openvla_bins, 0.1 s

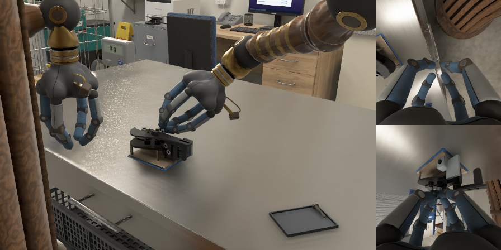R -53 -2 1067, -73 64 22, -41 -16 -90, 8, tips 0 -8 179, 11 2 179, 1 19 178, -16 -1 178. L -267 29 937, -1 93 37, -18 36 -91, 29, tips 0 24 179, 24 0 179, 0 -24 179, -23 1 179. Base. Camera 488, 1 -93 -37

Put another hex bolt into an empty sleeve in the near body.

128 128 127 128 128 128 0 128 128 128 128 128 128 128 128 128 128 128 128 128 128 128 128 128 128 37 128 128 128 128 128 128 128 128 128 128 128 128 128 128 128
